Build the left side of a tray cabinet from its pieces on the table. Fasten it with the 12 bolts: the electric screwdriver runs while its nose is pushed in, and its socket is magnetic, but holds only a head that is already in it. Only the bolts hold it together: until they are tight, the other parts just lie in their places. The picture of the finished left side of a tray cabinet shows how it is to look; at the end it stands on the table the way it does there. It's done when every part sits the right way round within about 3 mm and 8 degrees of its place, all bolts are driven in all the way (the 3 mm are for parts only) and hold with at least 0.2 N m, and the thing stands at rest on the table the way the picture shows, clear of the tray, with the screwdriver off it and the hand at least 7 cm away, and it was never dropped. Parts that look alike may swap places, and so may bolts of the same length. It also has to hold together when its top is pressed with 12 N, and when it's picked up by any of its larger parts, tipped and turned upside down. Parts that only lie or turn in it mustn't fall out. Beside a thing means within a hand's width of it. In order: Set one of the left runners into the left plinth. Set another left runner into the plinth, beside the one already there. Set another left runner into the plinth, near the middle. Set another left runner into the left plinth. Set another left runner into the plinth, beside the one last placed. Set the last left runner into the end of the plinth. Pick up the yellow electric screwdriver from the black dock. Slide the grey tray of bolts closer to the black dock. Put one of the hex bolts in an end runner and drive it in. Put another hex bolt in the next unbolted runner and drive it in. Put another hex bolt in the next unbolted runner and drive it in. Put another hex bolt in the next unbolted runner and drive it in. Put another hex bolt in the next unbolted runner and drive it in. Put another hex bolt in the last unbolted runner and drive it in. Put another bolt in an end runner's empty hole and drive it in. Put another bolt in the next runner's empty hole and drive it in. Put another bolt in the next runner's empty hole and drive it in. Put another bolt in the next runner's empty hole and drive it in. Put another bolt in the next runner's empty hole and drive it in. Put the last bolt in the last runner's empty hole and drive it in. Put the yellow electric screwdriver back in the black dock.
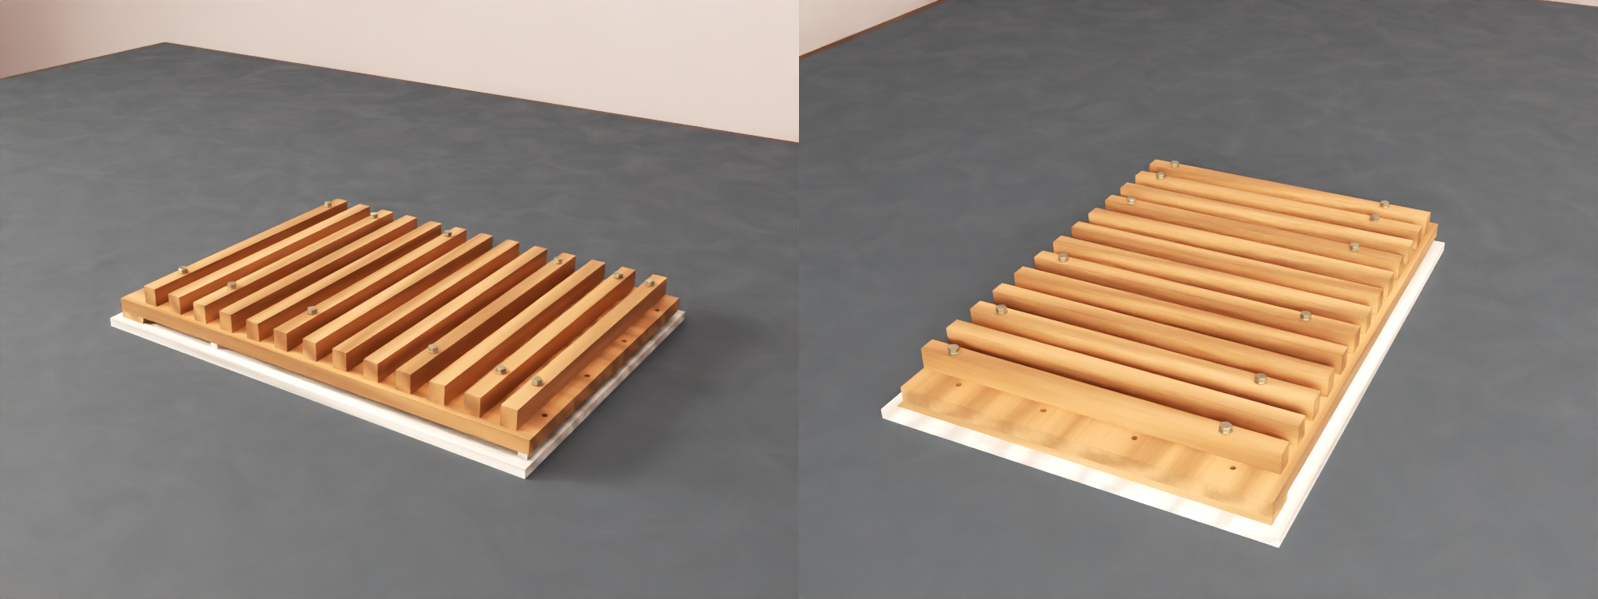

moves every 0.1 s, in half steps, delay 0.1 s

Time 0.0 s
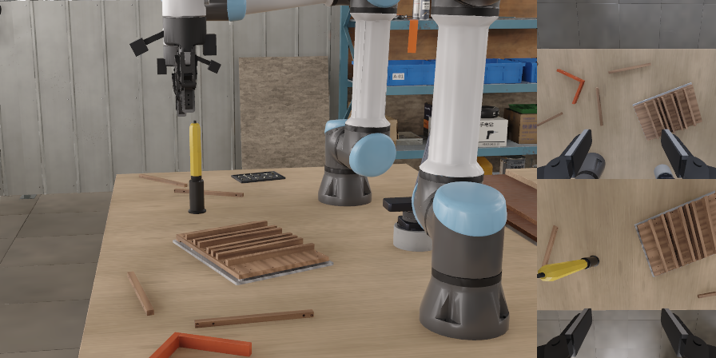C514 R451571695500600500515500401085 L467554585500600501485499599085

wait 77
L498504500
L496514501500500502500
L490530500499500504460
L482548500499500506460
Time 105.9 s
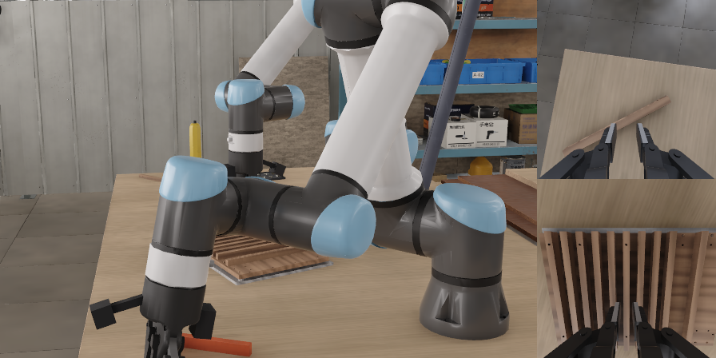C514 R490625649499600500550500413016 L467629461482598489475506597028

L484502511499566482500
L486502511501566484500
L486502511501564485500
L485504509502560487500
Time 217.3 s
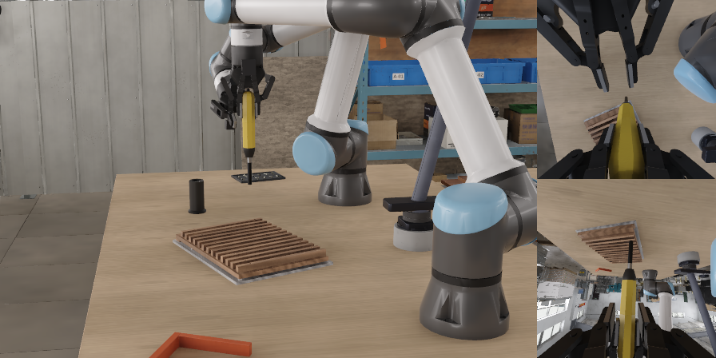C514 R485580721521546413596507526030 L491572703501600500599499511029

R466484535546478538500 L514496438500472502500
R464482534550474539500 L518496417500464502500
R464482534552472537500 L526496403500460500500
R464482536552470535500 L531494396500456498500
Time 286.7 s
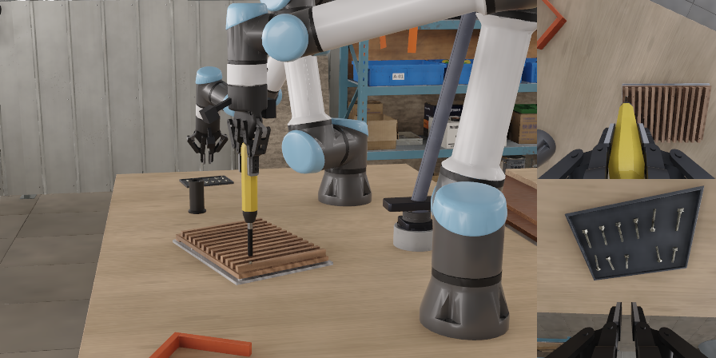C514 R454628830493593537402500480012 L494584605500600500450500587029

R510524447534500508500 L510488490
R510524455529500504500 L520488478
R506520470519500504500 L534484467
R503518483511500502500 L550478452
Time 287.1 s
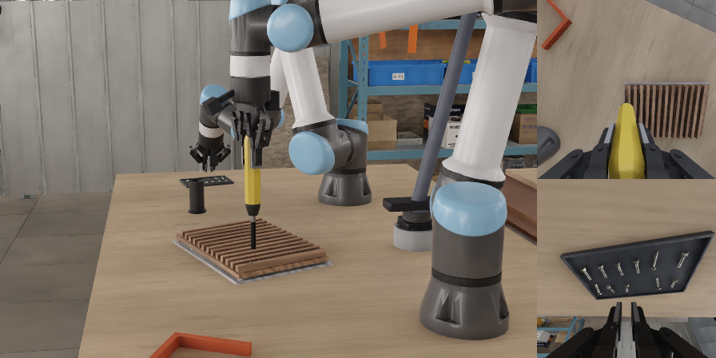C514 R457632820489582557402500481012 L496581603500600500450500587029

R501512496 L560474441
R500506500 L567472434
L564472432
R500500500 L556472440
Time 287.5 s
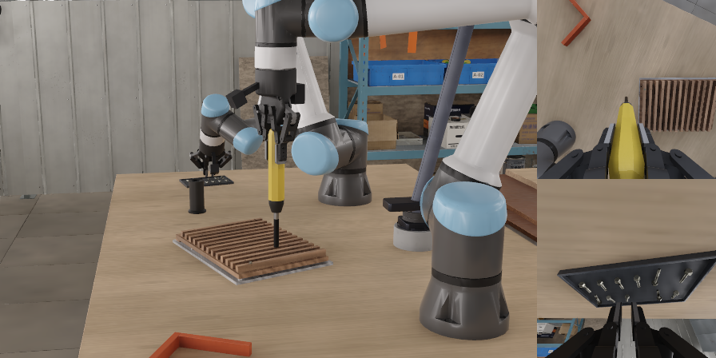C514 R457635818488579560402500481012 L508576591499600501450499587029

L548476452500498498500
L536482464
L526488475
L514492487
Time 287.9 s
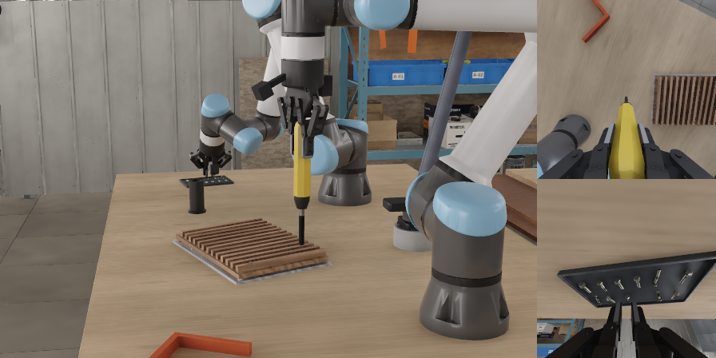C514 R457635818488579560402500481012 L519571580499600501449499586029

L505496495498500500500
hold
hold
hold
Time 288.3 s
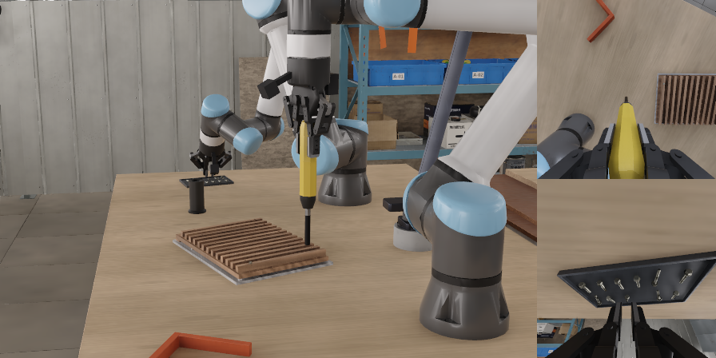C514 R457635818488579560402500481012 L521571578500600500449500586029

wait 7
R498500500
R498500502
hold
hold
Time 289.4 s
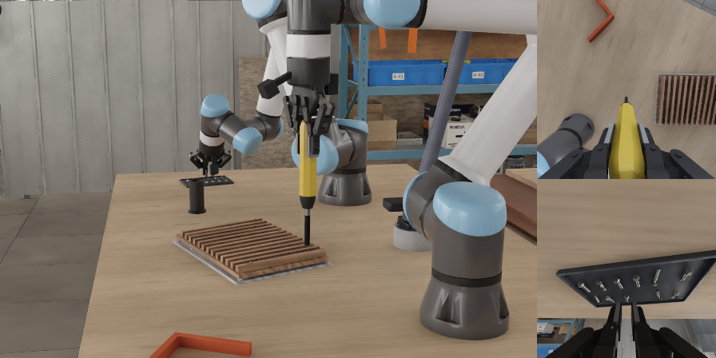C514 R457635818488579560402500481012 L520571578499600500449500586029

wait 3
R500502500
R500504500
R500506500
R500506500
R500506500
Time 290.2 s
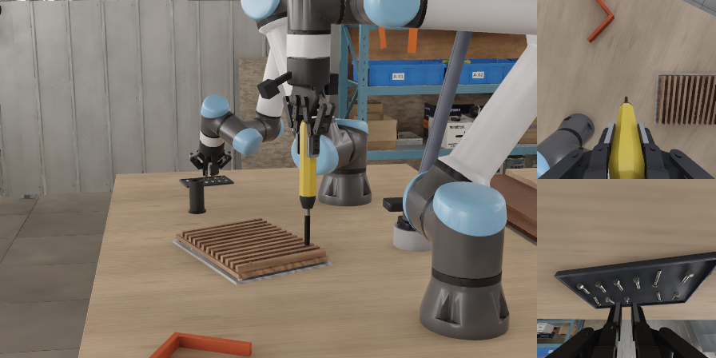C514 R457636818488579560402500481012 L521571578499600500449500586029

R500506500
R500506500
R500506500
R500506500
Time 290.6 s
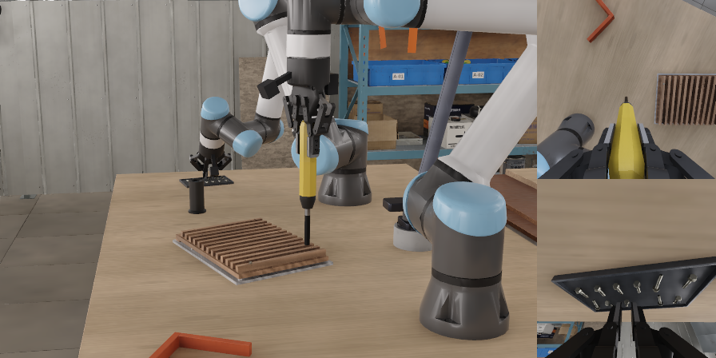C514 R457637818488579560402500481012 L521571578499600500449500586029

R500506500
R500508500
R500508500500500500500
hold
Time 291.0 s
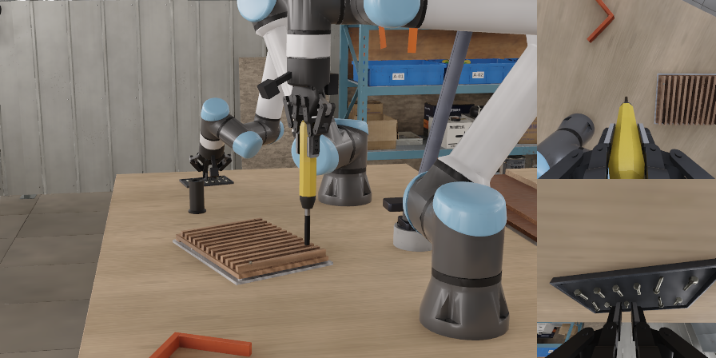C514 R457637818488579561402500481012 L521571578499600500449500586029

R500506500
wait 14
R500506500498500500494
hold
hold
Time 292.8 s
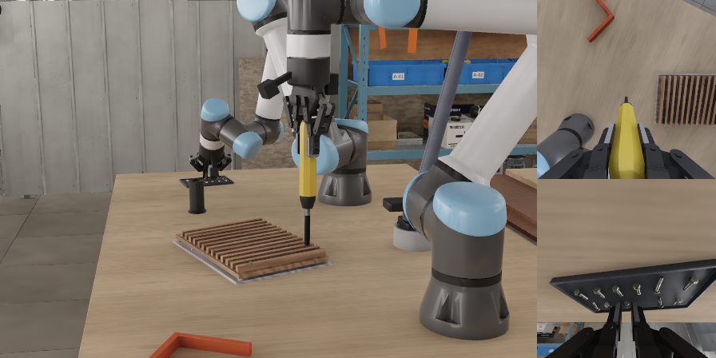C514 R457637818488579561402499481010 L521571578499600500449500586029

R498506500500500500500
hold
hold
hold
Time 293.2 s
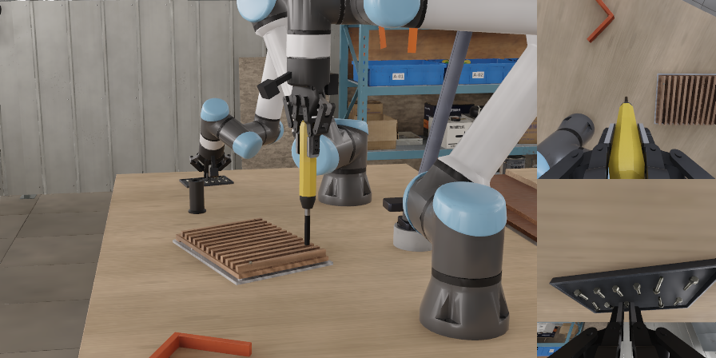C514 R457637818488578561402500481006 L521571578499600500449500586029

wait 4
R500504500
R500498500
R502488498
R502472489500498498500
R503460475499494494500
R506454456500492488500
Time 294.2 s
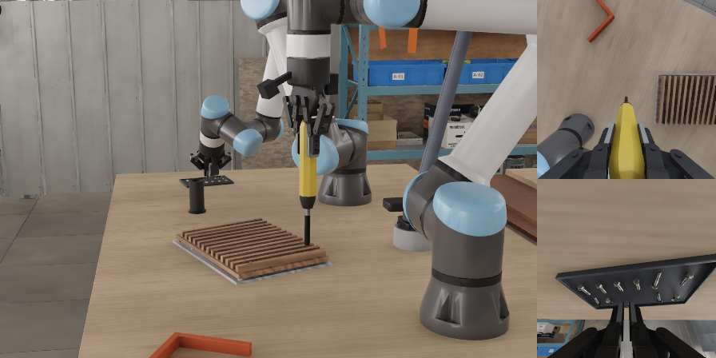C514 R457635817488579561402500480006 L521571578500600500449500586029

R510452437499490482500
R513452418498486478500
R515456407497484474500
R518456403497484472500
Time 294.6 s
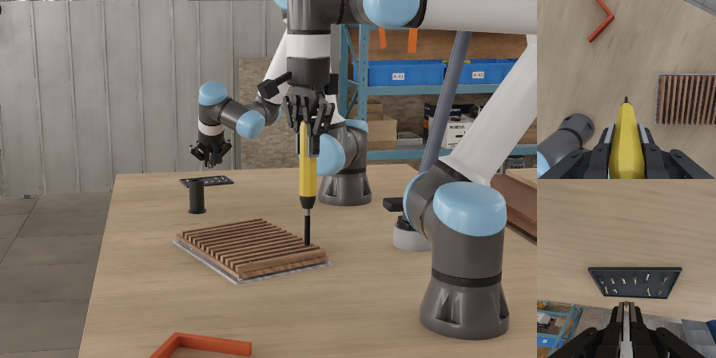C514 R459624804492580559405511472006 L520571578500600500449500586029

R519456398497482472500
R517460397495482473500
R514468395495482473500
R512478396492482471500
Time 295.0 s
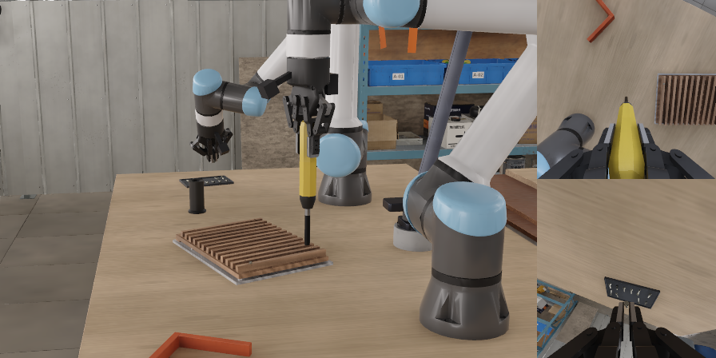C514 R463615782500582558413529460006 L520571578500600500449500586029

R514488393492482471500
R514498393492482471500
R515504391490480471500
R517504389490480471500
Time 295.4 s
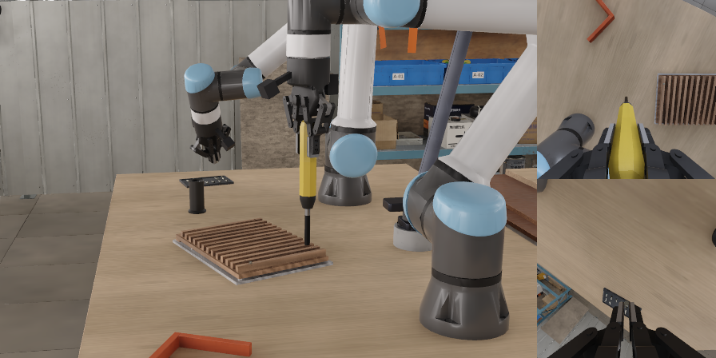C514 R466612759509583556427544447006 L521571578500600500449500586029

R517504387490480471500
R515504391488482472500
R515502391488482472500
R515502391488482472500
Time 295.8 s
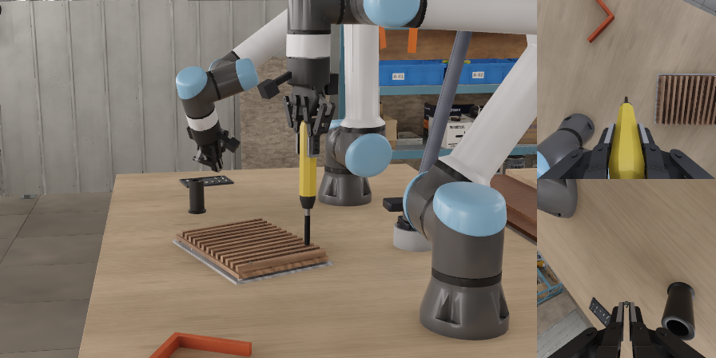C514 R469613735518583553447553434006 L520571578499600500449500586029

R517502391488482472500
R517502389488480472500
R516504393486482472500
R517504391486482472500
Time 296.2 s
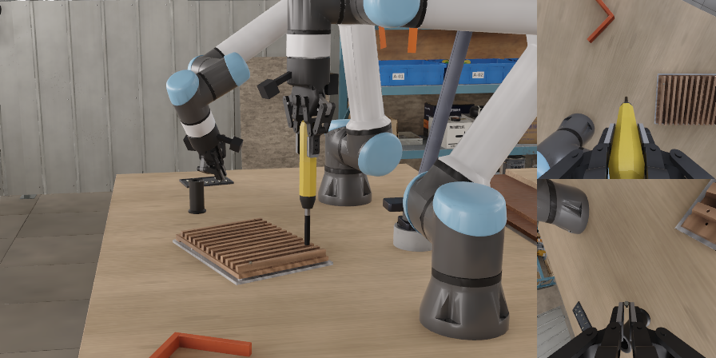C514 R473613712527582550469557424006 L521571578499600500449500586029

R518502393484482472500
R518502393485482474500
R517504389485482474500
R515502389484482472500
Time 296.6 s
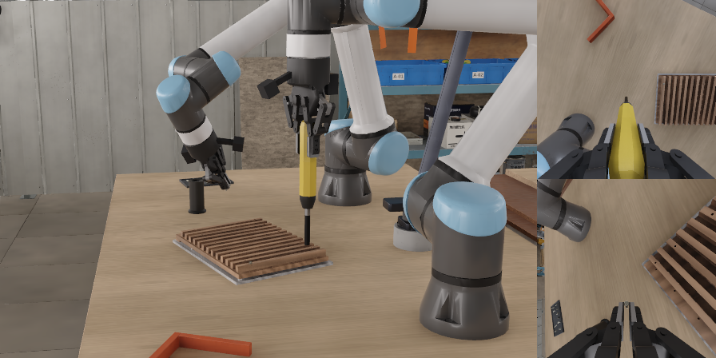C514 R477613688535581547492552415006 L521571578499600500449500586029

R517502387484482472500
R519502386483482475500
R519504388483482475500
R517508391482484473500
